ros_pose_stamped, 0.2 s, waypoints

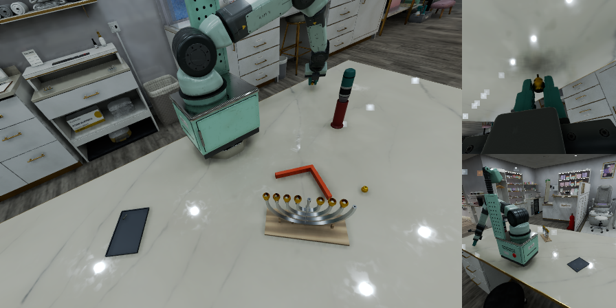R -79 596 794, -38 35 -85, -67 -74 0, 17. Camera 637 -253 1330, -67 29 -68, 51 84 -15
pose: {position: {x: -0.0794, y: 0.5959, z: 0.7937}, orientation: {x: -0.898, y: 0.348, z: 0.251, w: 0.100}}
gripper: {position: 0.0170}

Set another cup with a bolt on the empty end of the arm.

pose: {position: {x: -0.0794, y: 0.5959, z: 0.8157}, orientation: {x: -0.898, y: 0.348, z: 0.251, w: 0.100}}
gripper: {position: 0.0142}
